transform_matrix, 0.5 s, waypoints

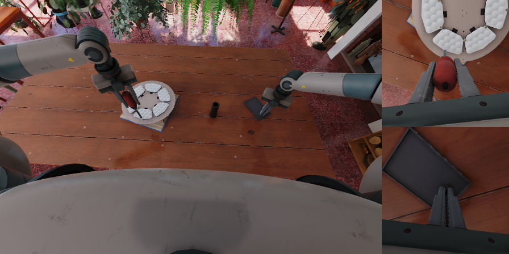R 561 -403 16, 0 0 -100, -45 -89 0, 3. L 463 282 212, 0 0 -100, 49 -87 0, 36. Base. Camera 117 3 709, 43 2 -90, 5 -100 0
right matrix: 0.894 -0.448 -0.004 0.561 -0.448 -0.894 0.000 -0.403 -0.004 0.001 -1.000 0.016; gripper: 0.003
left matrix: 0.871 0.492 0.001 0.463 0.492 -0.871 0.002 0.282 0.001 -0.001 -1.000 0.212; gripper: 0.036
base: 0.000 0.000 0.000

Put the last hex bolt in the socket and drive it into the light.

right matrix: 0.894 -0.448 0.003 0.563 -0.448 -0.894 0.001 -0.403 0.002 -0.002 -1.000 0.015; gripper: 0.007
left matrix: 0.869 0.495 -0.004 0.463 0.495 -0.869 -0.001 0.282 -0.004 -0.001 -1.000 0.214; gripper: 0.000
base: 0.000 -0.001 0.000
